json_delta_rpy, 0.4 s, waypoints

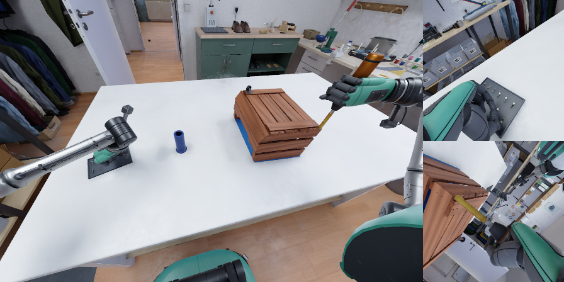R 492 -476 1043, 96 26 -12, -28 95 -15, 0, tips 35 64 103, 20 37 68, 6 36 68, -9 32 64, -22 31 61. L 555 229 786, 23 -5 -97, -17 -99 1, 0, tips 18 -39 106, 20 -52 108, 7 -44 64, -10 -42 57, -21 -41 52. Base. Head -14 37. Camera 163 -21 1243, 65 -19 -74, -23 -97 4

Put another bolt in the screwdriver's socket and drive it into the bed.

{"right": {"position": {"x": 0.5, "y": 6.1, "z": 19.3}, "rotation": {"roll": 0.1, "pitch": -0.1, "yaw": -0.1}, "thumb": {"thumb_x": -0.6, "thumb_y": 1.2, "thumb_z": -0.4}, "index": {"index_x": 0.0, "index_y": 8.0, "index_z": -11.9}, "middle": {"middle_x": -0.4, "middle_y": 10.7, "middle_z": -8.7}, "ring": {"ring_x": -1.5, "ring_y": 10.8, "ring_z": -9.2}, "little": {"little_x": -0.7, "little_y": 10.1, "little_z": -13.9}}, "left": {"position": {"x": 44.9, "y": -18.4, "z": 67.7}, "rotation": {"roll": -1.7, "pitch": -2.8, "yaw": -14.5}, "thumb": {"thumb_x": 0.9, "thumb_y": -3.0, "thumb_z": -1.1}, "index": {"index_x": 0.2, "index_y": 3.2, "index_z": -2.4}, "middle": {"middle_x": 0.0, "middle_y": 0.0, "middle_z": -0.1}, "ring": {"ring_x": -0.9, "ring_y": 0.3, "ring_z": 0.4}, "little": {"little_x": 0.8, "little_y": 0.8, "little_z": 0.8}}}
